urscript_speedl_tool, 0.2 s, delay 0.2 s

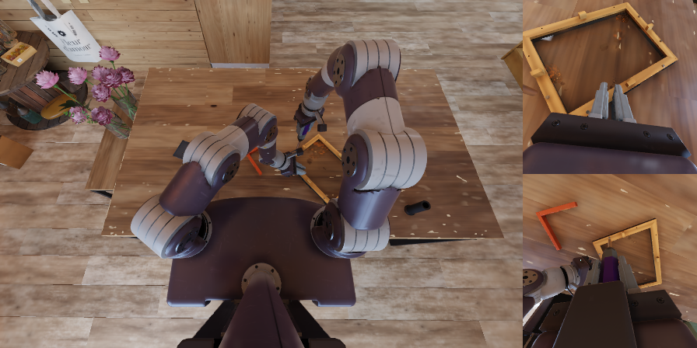R 169 701 475, -1 100 0, 87 1 50, 31. L 184 863 365, 72 69 0, 0 1 -100, 12. Base. Head 0 68. Camera 911, 0 93 37, 100 0 0

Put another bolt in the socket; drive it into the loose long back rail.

speedl(in_tool([0.000, 0.000, 0.000, 0.00, 0.00, 0.00]), a=5) # right
rq_move(254) # right
speedl(in_tool([-0.076, -0.004, -0.090, -0.52, -0.36, 0.72]), a=5) # left
rq_move(214) # left
set_base([0.000, 0.000, 0.00])
set_head([0.00, 0.00])
